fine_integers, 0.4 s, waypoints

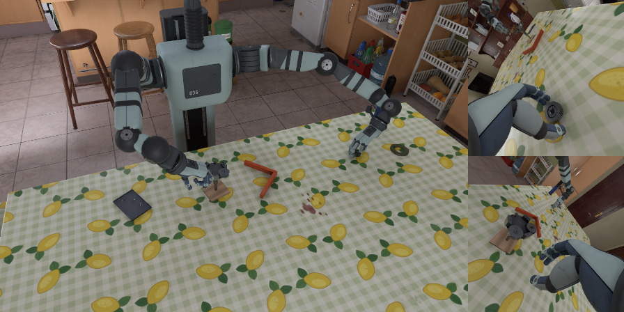R 549 -140 155, -1 0 -100, 3 100 0, 30, tips 12 18 105, 20 61 106, 5 61 105, -8 34 56. L 458 530 16, 0 0 -100, -23 97 0, 51, tips 13 -8 105, 20 -71 105, 5 -72 105, -8 -34 55. Base. Camera 1208 -268 882, -69 26 -68, 34 94 1
54908,-13952,15486,-512,-31339,33,3029,1235,1788,10450,2018,6100,10570,544,6054,10546,-826,3384,5581,45836,53048,1589,-3568,31209,-39,5120,1268,-763,10477,1959,-7126,10536,536,-7160,10522,-830,-3374,5537,0,0,0

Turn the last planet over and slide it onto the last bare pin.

54902,-13939,15494,-514,-31339,13,2997,1224,1787,10446,2022,6105,10568,540,6033,10558,-824,3384,5591,45808,53107,1108,-3568,31212,-57,5042,1272,-774,10477,1956,-7146,10536,532,-7106,10527,-829,-3374,5547,0,-21,2
